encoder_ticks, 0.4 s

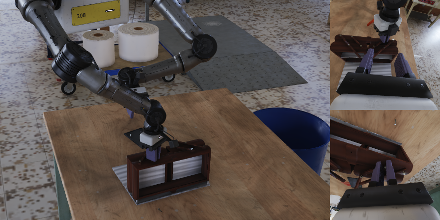R joints 72 8 -120 70 82 -54 -129, 509 -21 180, 0 0 -100, 34 -94 0, 10. L joints 50 24 -120 119 -34 -91 -74, 351 25 274, 90 -26 -36, -27 -96 0, 54. Torso joints 582. Base. Camera 1778 -906 1174, -71 52 -46, 58 81 2
2867,2134,678,2847,2979,1436,576,10,2618,2318,687,3402,1662,1010,1202,54,582,0,0,2048

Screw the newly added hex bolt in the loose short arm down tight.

2871,2128,663,2843,2990,1447,160,0,2617,2318,686,3400,1661,1011,1204,54,583,0,0,2048
